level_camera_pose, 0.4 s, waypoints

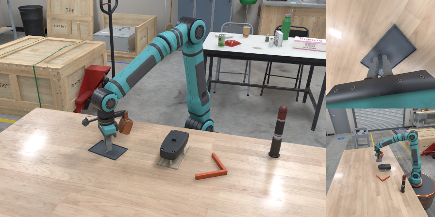R -230 756 1142, 0 100 0, -45 0 89, 13. Camera 787, 1 44 90, 100 -1 0
R442689536500600500455500589013

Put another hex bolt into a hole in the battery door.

R443693535500600499461500592013
